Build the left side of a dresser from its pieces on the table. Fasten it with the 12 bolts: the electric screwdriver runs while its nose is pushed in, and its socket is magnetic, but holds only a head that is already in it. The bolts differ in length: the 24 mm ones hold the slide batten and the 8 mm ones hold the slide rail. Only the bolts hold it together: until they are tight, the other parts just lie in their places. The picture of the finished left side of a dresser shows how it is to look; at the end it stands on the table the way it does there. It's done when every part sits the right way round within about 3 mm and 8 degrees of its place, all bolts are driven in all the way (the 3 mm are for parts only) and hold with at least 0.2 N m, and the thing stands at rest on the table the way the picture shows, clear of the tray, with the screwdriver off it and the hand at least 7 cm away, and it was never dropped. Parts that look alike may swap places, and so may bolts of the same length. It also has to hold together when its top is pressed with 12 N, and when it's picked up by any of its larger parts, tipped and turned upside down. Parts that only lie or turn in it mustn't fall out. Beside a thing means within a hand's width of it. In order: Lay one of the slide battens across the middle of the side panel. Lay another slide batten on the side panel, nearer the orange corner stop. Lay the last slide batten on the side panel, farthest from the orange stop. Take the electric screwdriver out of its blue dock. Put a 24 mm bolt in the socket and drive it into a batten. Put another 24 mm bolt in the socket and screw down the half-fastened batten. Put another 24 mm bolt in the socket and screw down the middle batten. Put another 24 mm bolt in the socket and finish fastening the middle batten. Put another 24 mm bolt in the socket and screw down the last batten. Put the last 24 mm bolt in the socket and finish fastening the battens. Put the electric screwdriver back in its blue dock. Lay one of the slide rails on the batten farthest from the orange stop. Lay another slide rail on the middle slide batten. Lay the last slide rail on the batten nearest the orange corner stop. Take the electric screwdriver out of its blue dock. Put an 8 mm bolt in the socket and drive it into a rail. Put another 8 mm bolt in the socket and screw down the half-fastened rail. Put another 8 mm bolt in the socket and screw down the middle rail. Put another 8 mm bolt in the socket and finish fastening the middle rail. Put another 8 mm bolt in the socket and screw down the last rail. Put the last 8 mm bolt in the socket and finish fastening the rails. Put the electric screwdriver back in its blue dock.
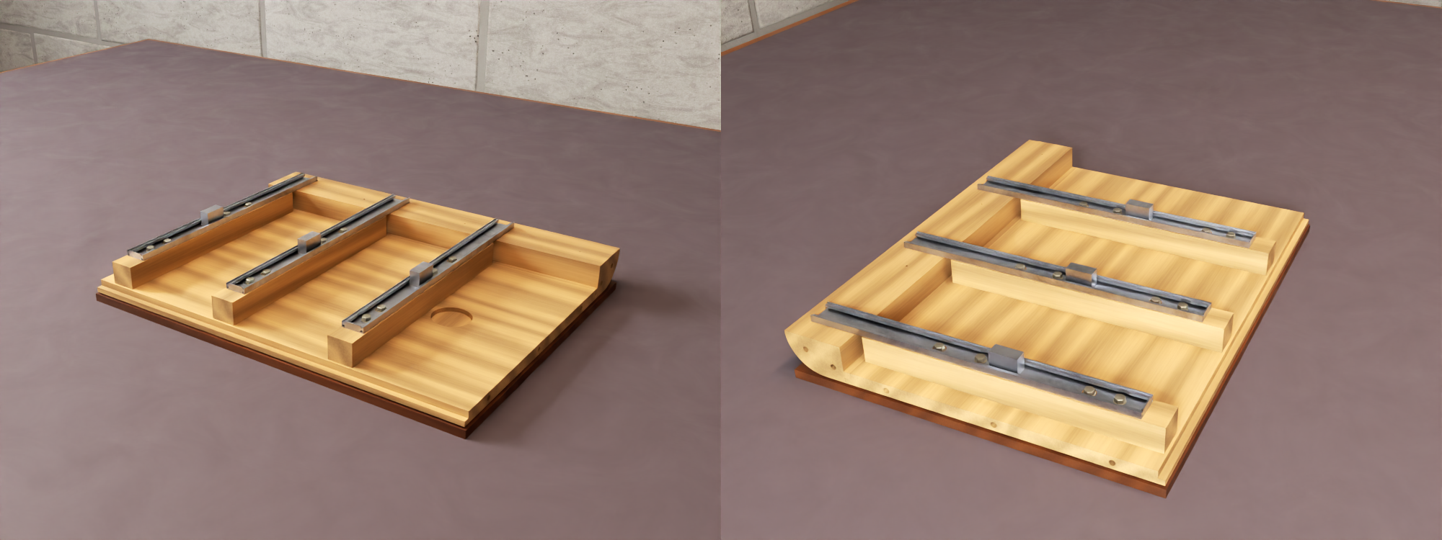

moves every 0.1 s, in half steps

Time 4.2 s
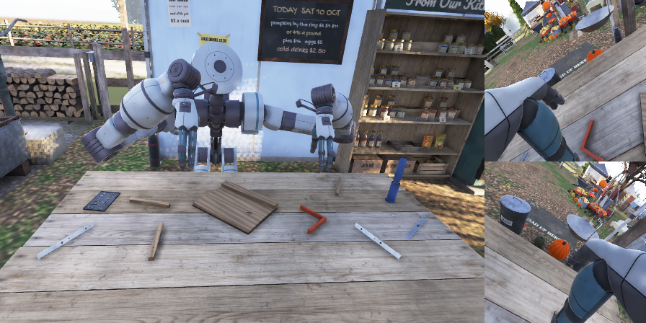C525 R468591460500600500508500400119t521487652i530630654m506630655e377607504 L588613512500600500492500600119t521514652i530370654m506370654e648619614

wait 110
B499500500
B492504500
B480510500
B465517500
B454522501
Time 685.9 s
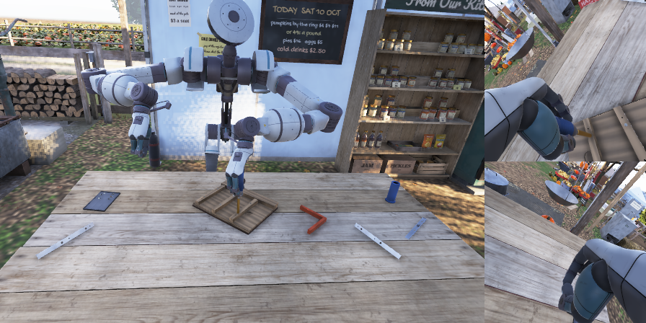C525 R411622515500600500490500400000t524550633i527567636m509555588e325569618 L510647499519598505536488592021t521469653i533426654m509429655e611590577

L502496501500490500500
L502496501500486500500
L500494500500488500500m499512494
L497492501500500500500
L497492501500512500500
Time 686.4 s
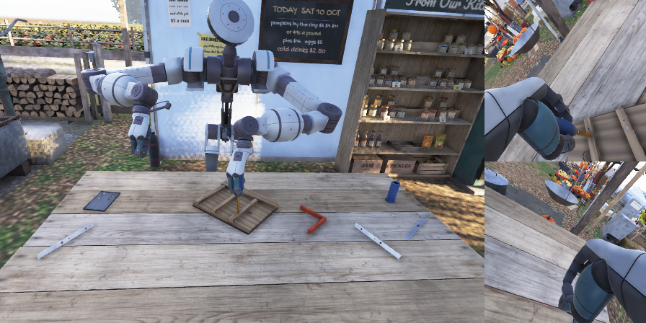C525 R411622515500600500490500400000t524550633i527567636m509555588e325569618 L510647499518598506531489594021t520469653i533426654m509428655e610590577

L500492500500516500500
L500494500500514500500
L500496500500502500500
L500494500500492500500
L500492500500490500500
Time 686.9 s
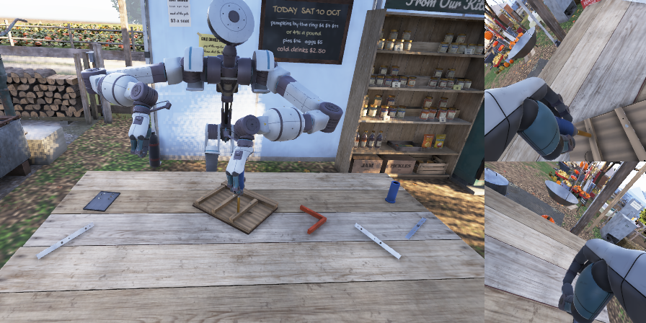C525 R411622515500600500490500400000t524550633i527567636m509555588e325569618 L510645499518598505535489593021t520469653i533426654m509428655e611590577

L500490500500494500500e498490495
L501492503
L501494503
hold
L500496500
hold
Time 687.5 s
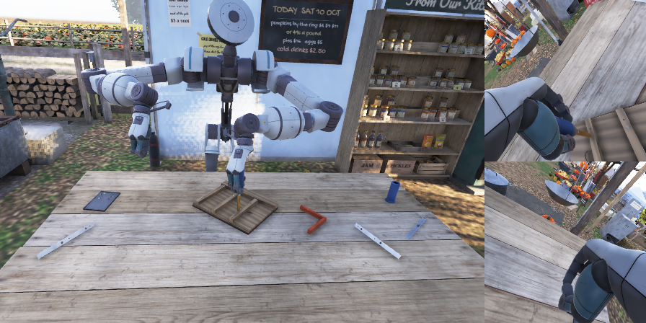C525 R411622515500600500490500400000t524550633i527567636m509555588e325569618 L510644500518598505533489594021t520469653i533426654m509428655e611588576

hold
hold
hold
hold
hold
hold
hold
hold
hold
hold
hold
hold
hold
hold
hold
hold
hold
hold
hold
hold
Lt502471491
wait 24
L500496500
L498482499
L501466498
L508446501
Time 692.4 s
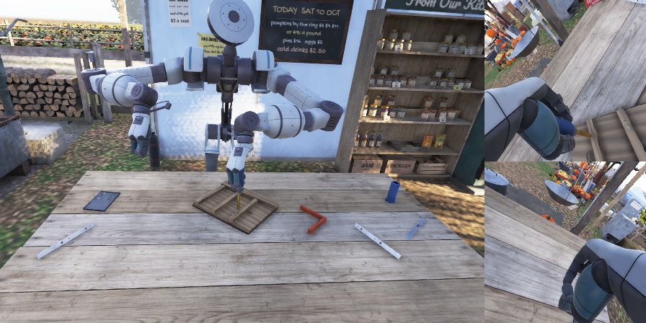C525 R411622515500600500490500400000t524550633i527567636m509555588e325569618 L510641499518598505533489594021t520469653i533426654m509428655e611587576

L523440507500498500500
L556450516500494500500e544470524
L586470521502492501500
L602484525502490501500
L601486523500490500500e569484560
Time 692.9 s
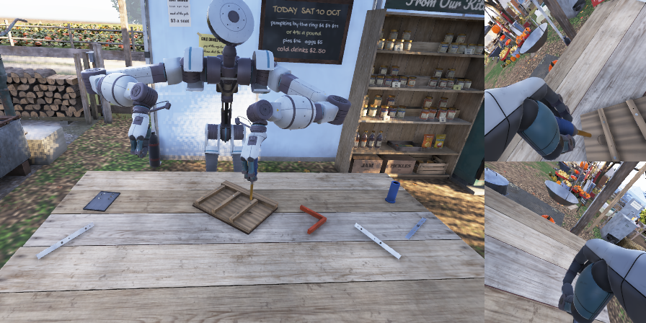C525 R411622515500600500490500400000t524550633i527567636m509555588e325569618 L525631503517598506528489595021t520469653i533426654m509428655e623582584

L601486523501490498500
L603484524503492499500
L606484525502492501500e565478573
L607484528500490500500
L607482528500490500500
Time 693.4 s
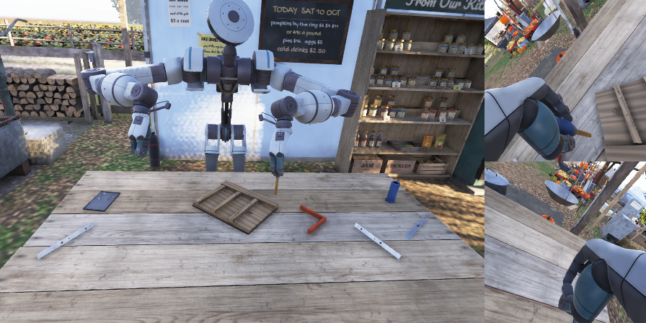C525 R411622515500600500490500400000t524550633i527567636m509555588e325569618 L552628510517598507520489597021t520469653i533426654m509428655e640577603

L603486528502490501500e552476575
L600486525503490499500
L598490524501490498500
L598486524500490500500
L601486527500490500500e538472578
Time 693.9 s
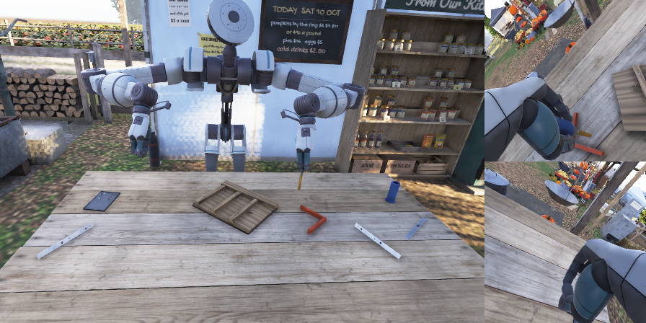C525 R411622515500600500490500400000t524550633i527567636m509555588e325569618 L578625517516598509512489599021t520469653i533426654m509428655e651572623

L605486529502490501500
L607488530503492499500
L605488529501490498500
L601488527500490500500
L601486527500490500500
